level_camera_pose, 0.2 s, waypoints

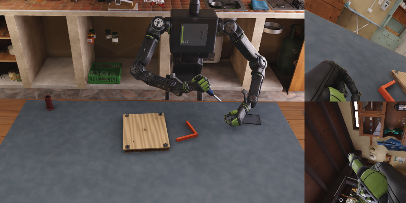R 307 813 1419, 76 -64 11, 5 -11 -99, 0, tips 65 95 80, 22 42 66, 5 42 71, -12 39 72, -29 44 70. L 431 1137 1440, -92 39 -5, -5 0 100, 0, tips 18 -39 106, 19 -52 108, 7 -44 71, -10 -41 63, -22 -39 57. Base. Camera 1201, 1 57 82, 100 -1 0
R577703605576436511505489401000t500500500i500500500m500500500r500500500l500500500 L608784610408539495495500600000t500500500i500500500m500500500r500500500l500500500 B500500500

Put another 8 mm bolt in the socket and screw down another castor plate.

R577703605577437511505490401000t499500499i500500497m500501495r501501496l500500498 L605782609406534494494500600000t500499500i500501500l501500500 B500501500
